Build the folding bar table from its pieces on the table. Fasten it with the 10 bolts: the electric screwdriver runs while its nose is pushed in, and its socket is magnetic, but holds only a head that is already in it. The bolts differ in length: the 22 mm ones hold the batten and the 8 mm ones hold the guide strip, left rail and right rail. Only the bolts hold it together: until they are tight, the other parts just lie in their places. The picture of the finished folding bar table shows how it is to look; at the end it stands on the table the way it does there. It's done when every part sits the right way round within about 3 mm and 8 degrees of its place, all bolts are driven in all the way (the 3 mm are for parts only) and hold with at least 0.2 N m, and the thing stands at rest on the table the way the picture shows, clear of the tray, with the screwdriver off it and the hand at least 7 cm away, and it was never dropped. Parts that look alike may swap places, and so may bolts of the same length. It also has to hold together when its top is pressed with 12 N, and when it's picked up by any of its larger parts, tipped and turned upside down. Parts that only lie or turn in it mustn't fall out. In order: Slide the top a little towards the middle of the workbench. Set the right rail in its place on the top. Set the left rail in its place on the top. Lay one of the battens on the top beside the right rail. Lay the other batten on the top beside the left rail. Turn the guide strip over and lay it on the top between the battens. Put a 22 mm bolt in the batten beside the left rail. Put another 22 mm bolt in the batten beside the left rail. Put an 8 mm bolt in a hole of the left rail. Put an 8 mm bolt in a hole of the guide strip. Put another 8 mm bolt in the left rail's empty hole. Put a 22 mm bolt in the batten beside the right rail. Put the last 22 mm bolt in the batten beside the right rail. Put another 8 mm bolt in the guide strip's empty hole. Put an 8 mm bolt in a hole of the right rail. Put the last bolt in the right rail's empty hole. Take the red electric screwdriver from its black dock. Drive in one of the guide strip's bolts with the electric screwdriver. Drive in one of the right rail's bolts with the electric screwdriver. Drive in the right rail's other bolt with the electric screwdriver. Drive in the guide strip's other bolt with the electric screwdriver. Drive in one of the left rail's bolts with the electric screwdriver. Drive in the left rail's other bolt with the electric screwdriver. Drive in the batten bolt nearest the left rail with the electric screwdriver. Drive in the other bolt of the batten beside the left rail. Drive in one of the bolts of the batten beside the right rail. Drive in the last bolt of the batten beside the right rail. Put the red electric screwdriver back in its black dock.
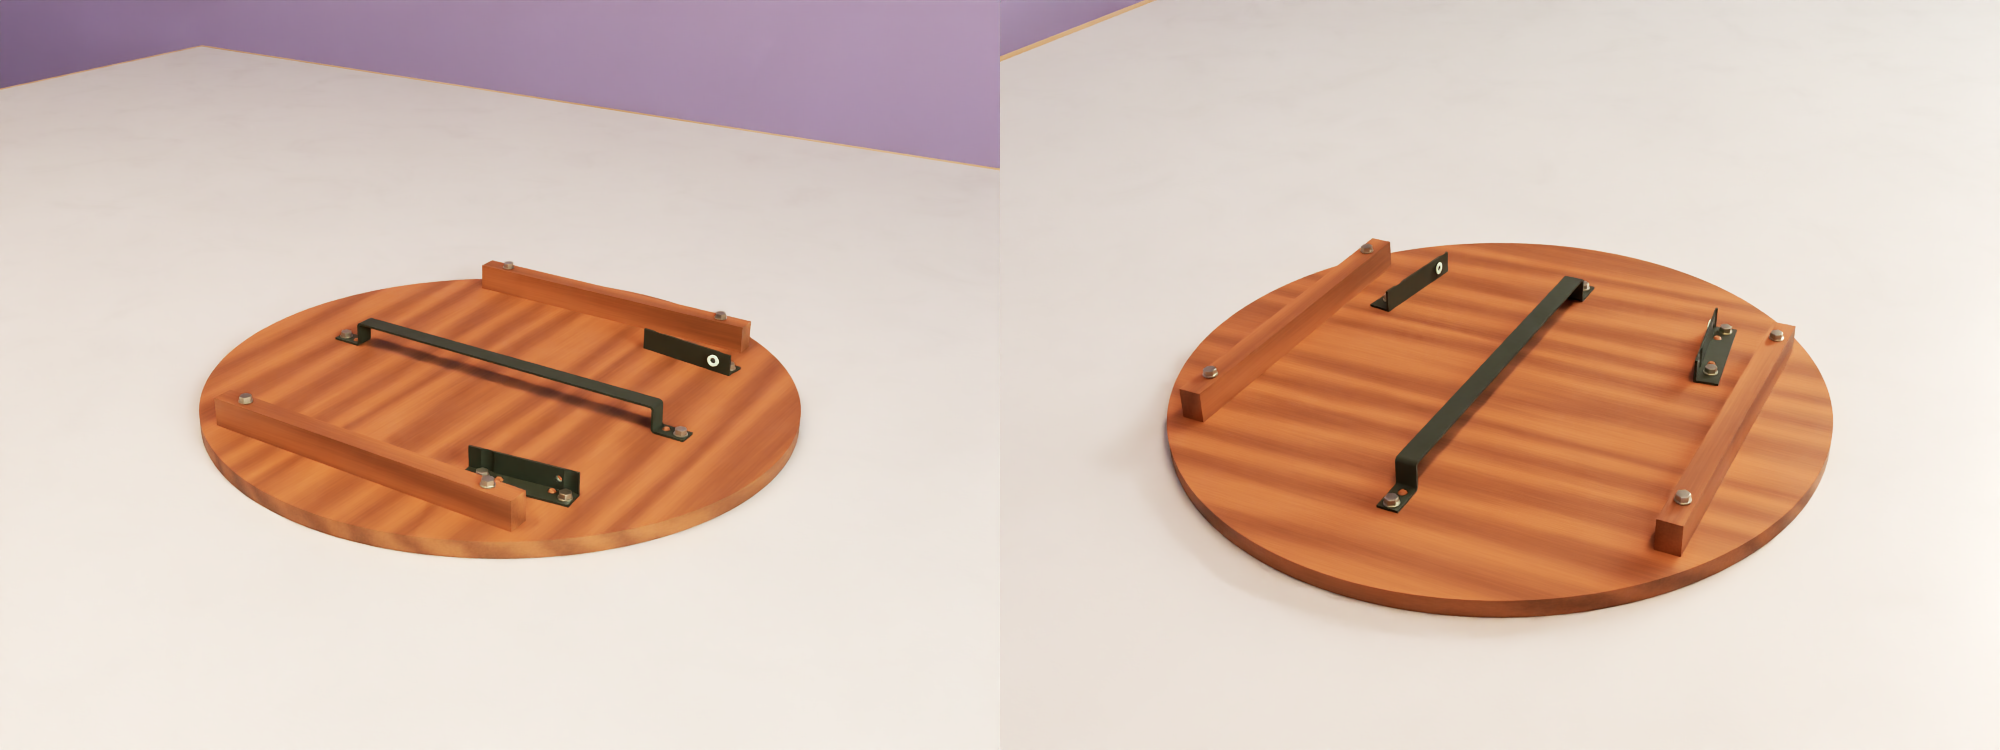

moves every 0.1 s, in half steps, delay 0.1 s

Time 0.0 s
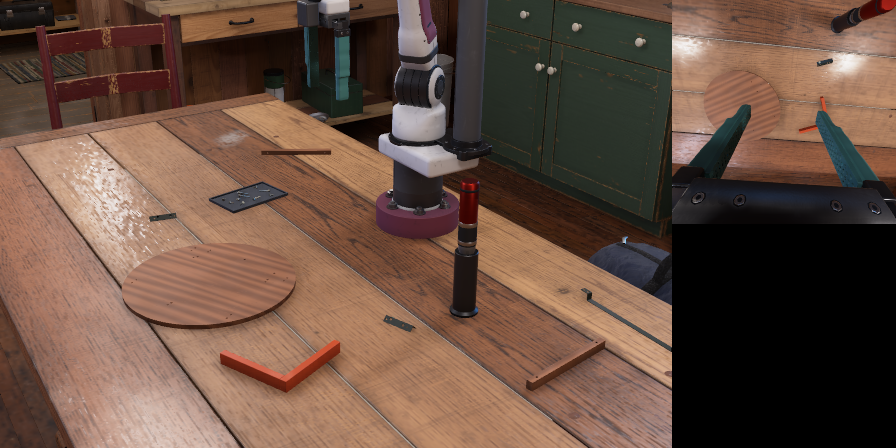C524 R496595585500600500551500414080

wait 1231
R494504497
R478512488500498502500
R460522476497498504500
R443534467497498504500
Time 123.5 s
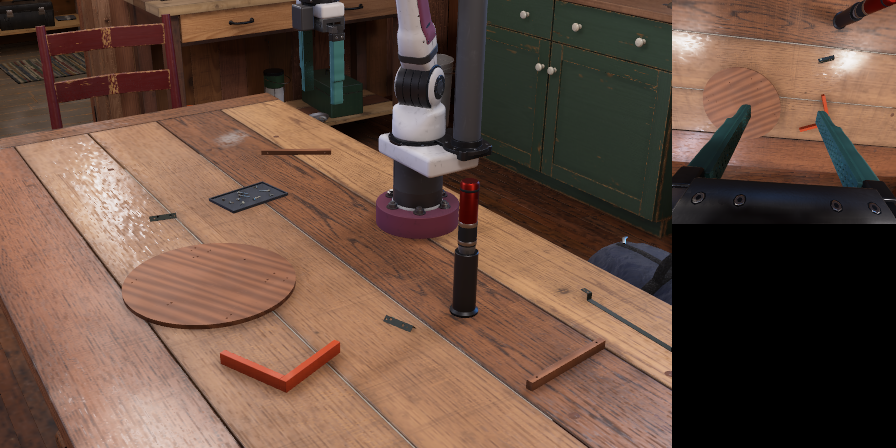C524 R493597583500600500551500414080

R432544461495496505500
R426548462495496507500
R423550464495498507500
R421552465495498507500
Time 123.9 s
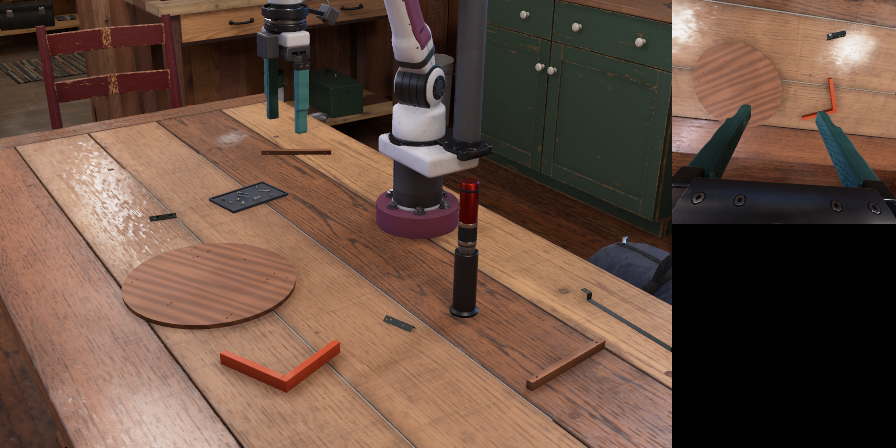C524 R478607575497600497553500415080

R420554469494498509500
R421558474494498509500
R423560478492498509500
R424560482492498509500
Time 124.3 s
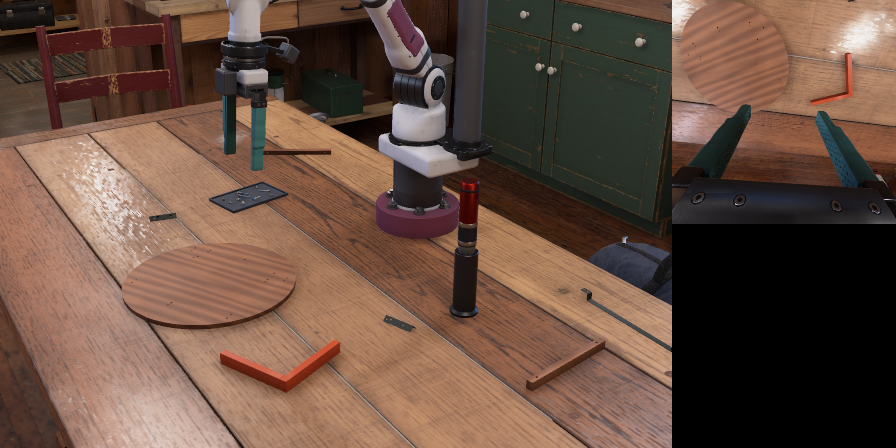C524 R461620569493600494555499416080

R423560486494498509500
R423564488494498509500
R423566490494500509500
R424566494492500509500
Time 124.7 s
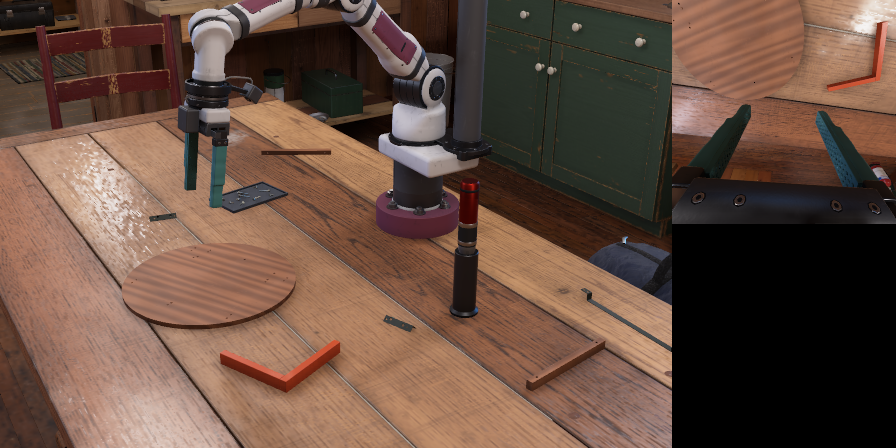C524 R444634566488599491556499417080

R427568499492500509500
R429568501494500509500
R430568508494500509500
R431568512494500509500
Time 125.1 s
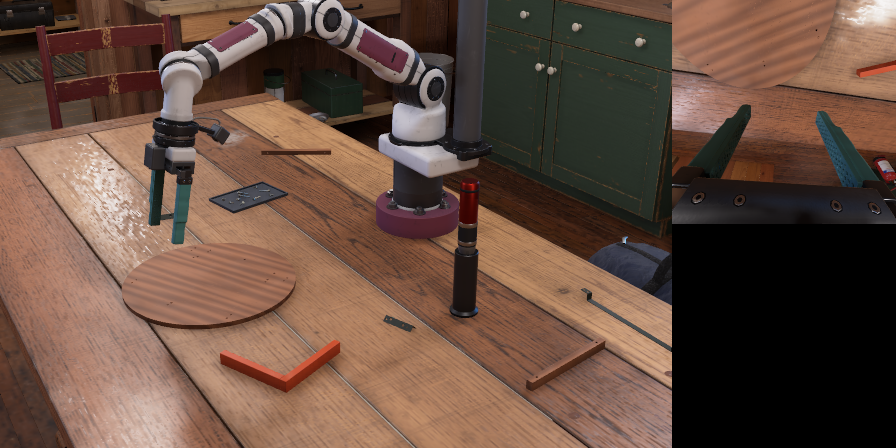C524 R429649566483598487556498417080

R432570516494502509500
R436572519494502509500
R439572521496502511500
R441572522496502511500
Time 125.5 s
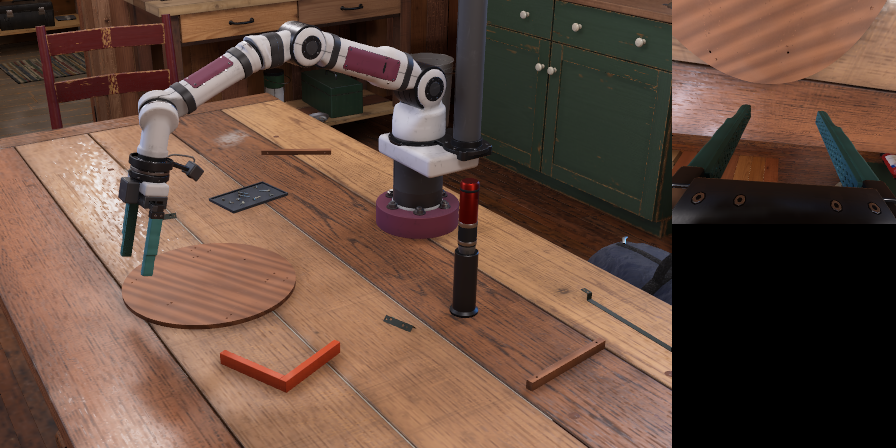C524 R414665570478596483555498417080

R447568521496502509500
R460552517
R473534513497500506500
hold
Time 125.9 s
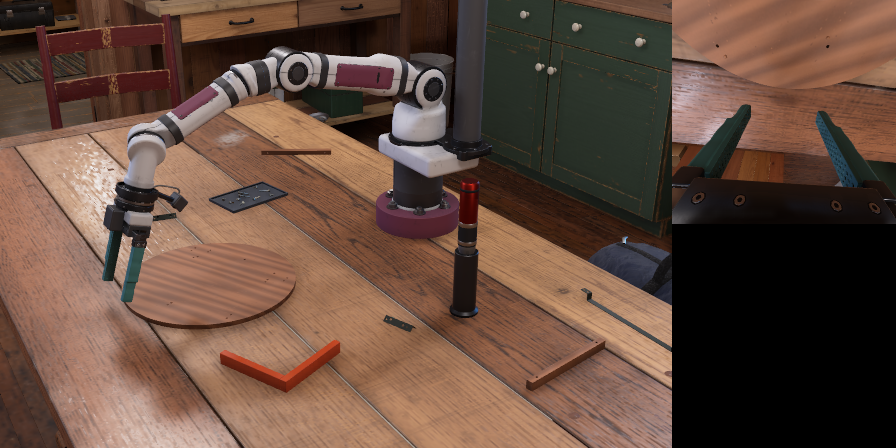C524 R405678574473595482555499416080

hold
hold
hold
hold
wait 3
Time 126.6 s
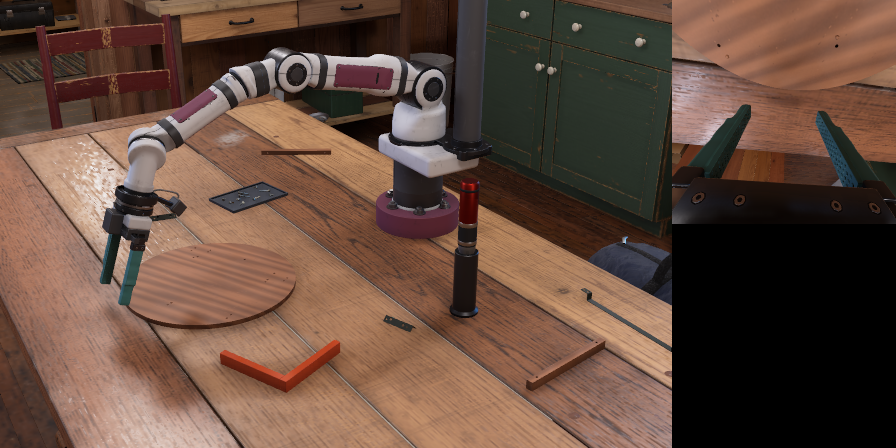C524 R404679574472594481555499416080

hold
R500502500
hold
R500500500
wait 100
R500504500
R506516499
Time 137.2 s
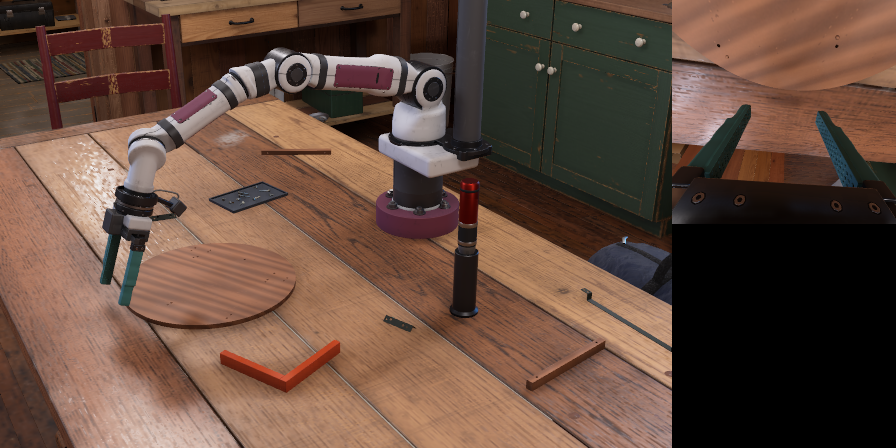C524 R404679574472594481555499416080

R512528500
R512530500
R510524502
R509514504
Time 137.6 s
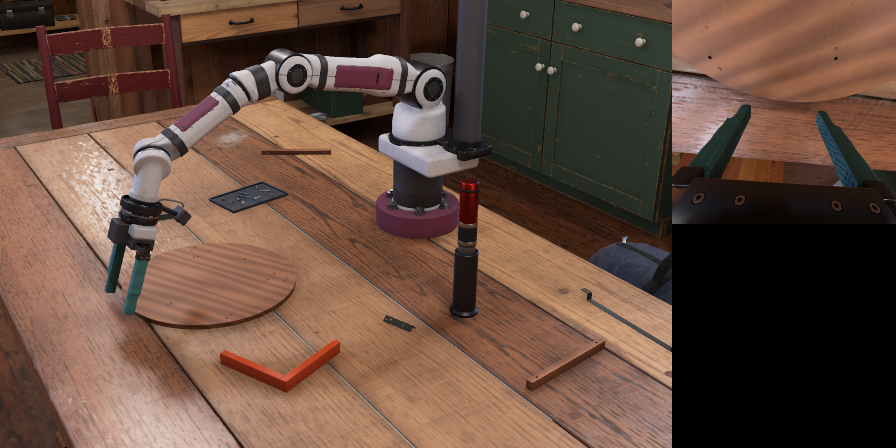C524 R406684574472594481554500416080

R511506508
R514502511
R520500514
R531502520
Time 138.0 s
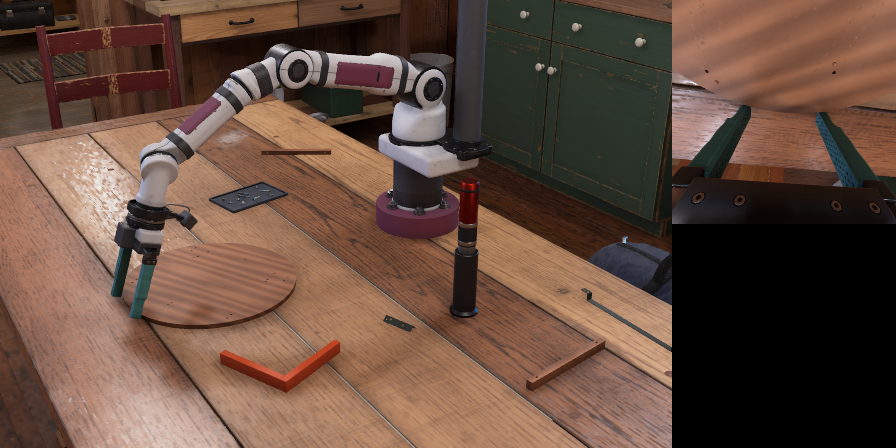C524 R408686576471594481554499416080

R536504525
R536504525
R535506523
R524506514
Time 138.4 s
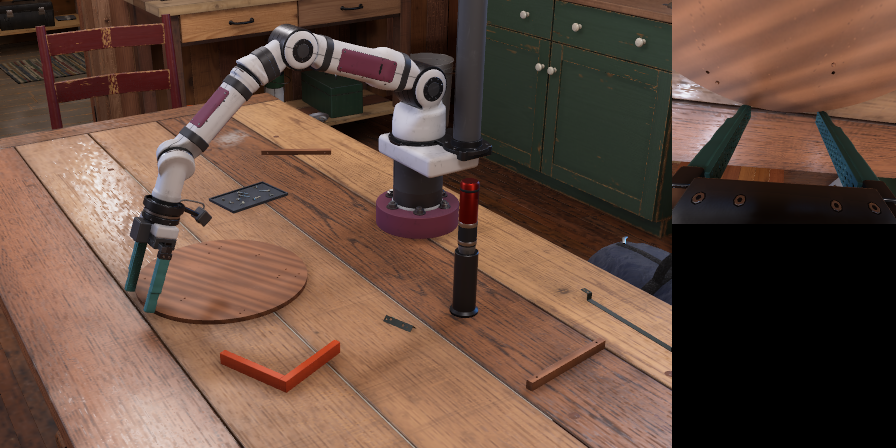C524 R413685580470593480554499416080

R513508508
hold
hold
hold
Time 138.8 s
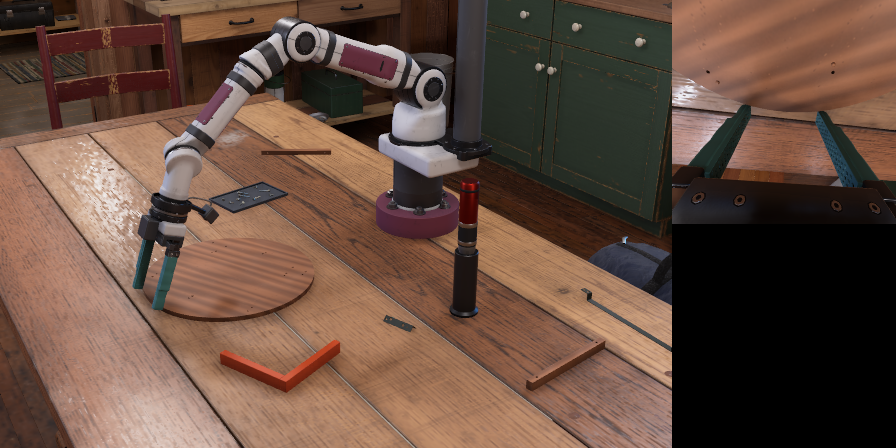C524 R416685581470593480554499416080

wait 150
R504504503
R498494498
R497478493
R506456487502500498500
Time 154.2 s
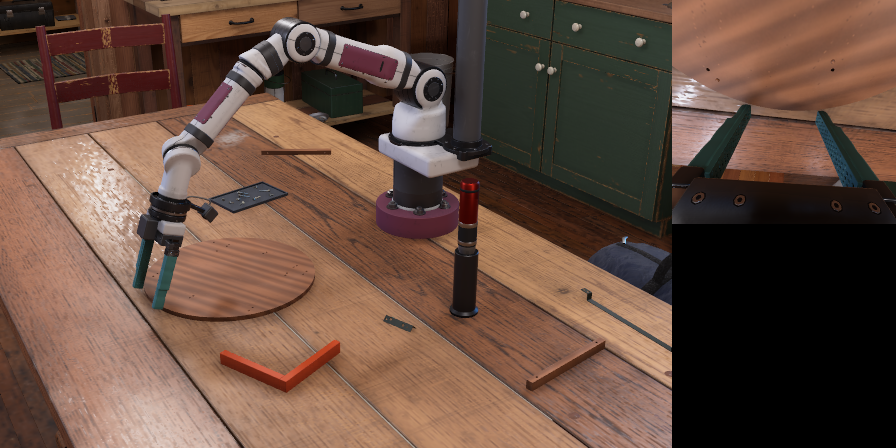C524 R416684581471594481554499416080

R524446478501498496490
R550460460501496494500
R572478450501494492500
R583494446502492490500
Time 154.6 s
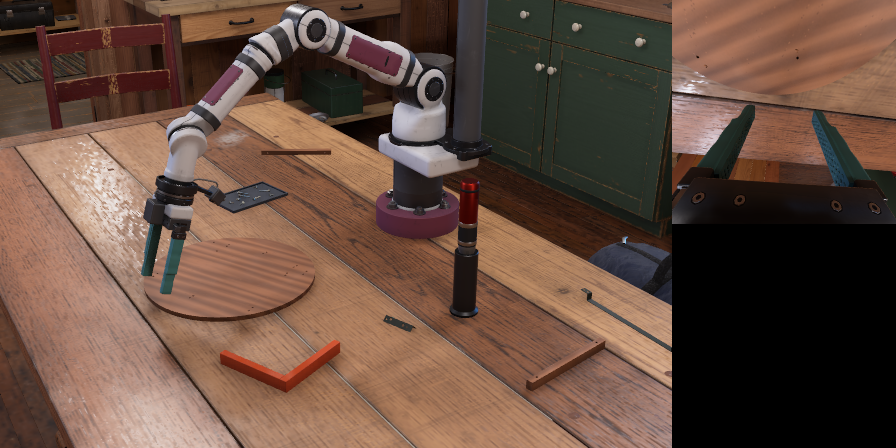C524 R424675574474595481556499417070

R587504449502492490500
R588506453504492491500
R591504456504492489500
R595504460504492489500
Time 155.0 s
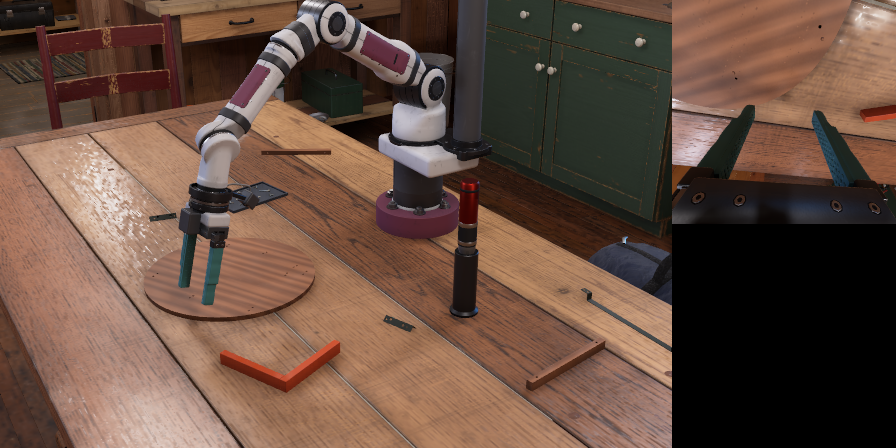C524 R443675563482597482560497420070

R596506465504494491500
R599508469504494491500
R600510475506492491500
R599508481506492491500
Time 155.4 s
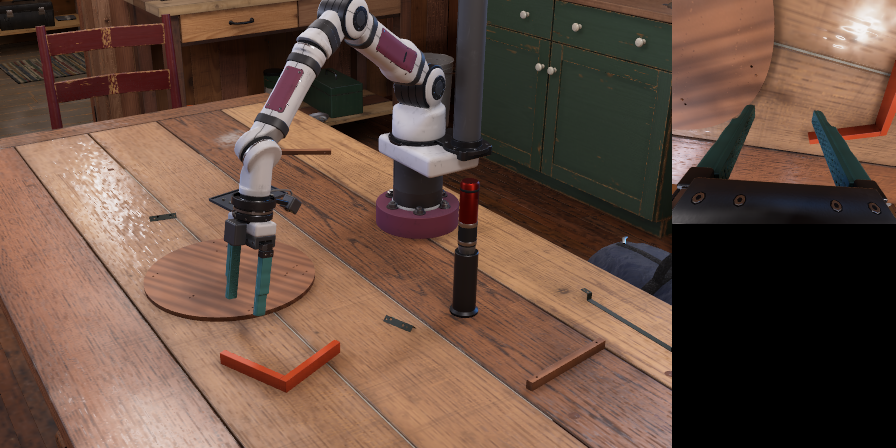C524 R464676556488598485564496423070

R600504486506492491500
R601502492506492491500
R602504496508492491500
R604502501510492492500
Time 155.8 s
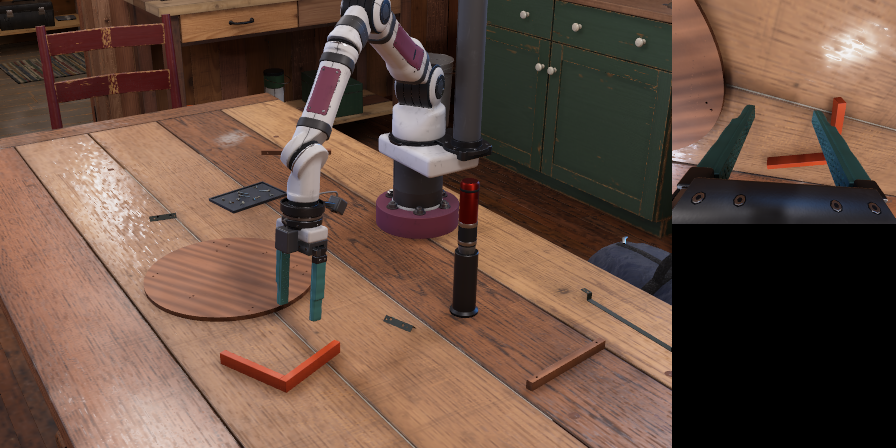C524 R486677554494599489568496427070

R604502507510492492500
R601502512509492494500
R596502518509492494500
R591502523509492494500
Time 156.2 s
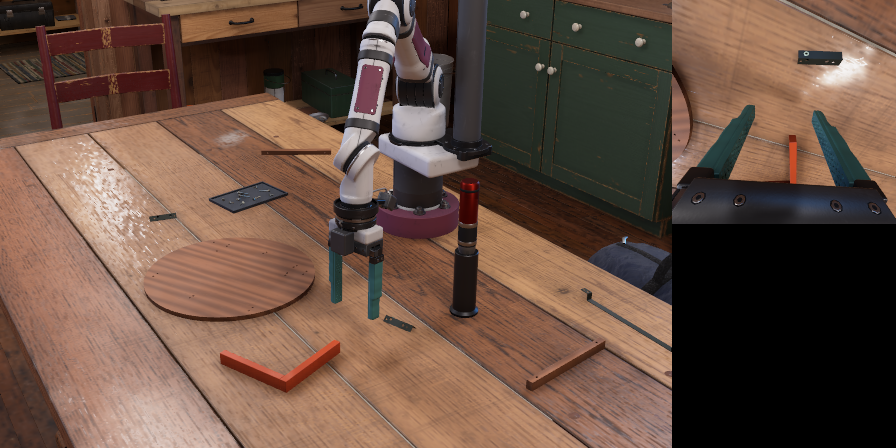C524 R508677556498600496572499431070

R581506523507494495500
R558514517507496497500
R535516510505496497500
R515510505
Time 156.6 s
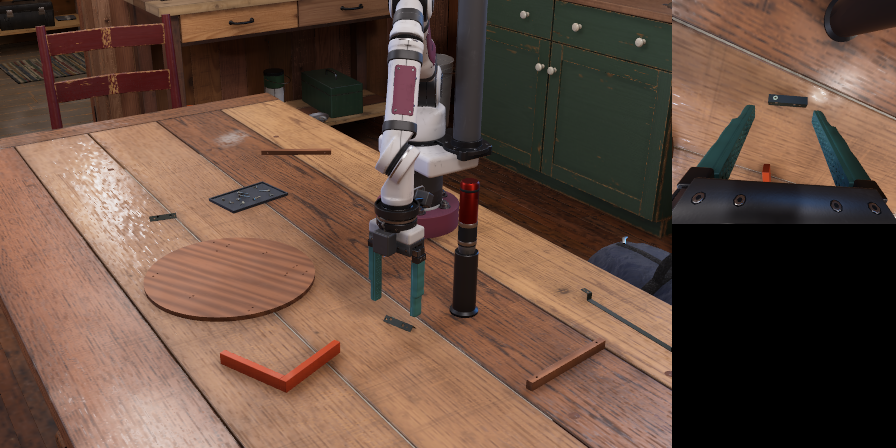C524 R523679560500600501575501434070

hold
hold
hold
hold
hold
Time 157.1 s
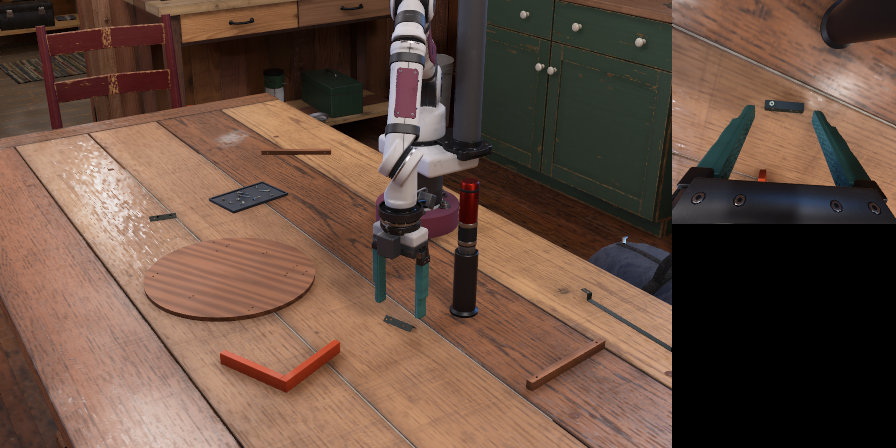C524 R524679560501600501576500434070

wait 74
R500504500
R500514498
R501524496500500502500
R498526498498500502500
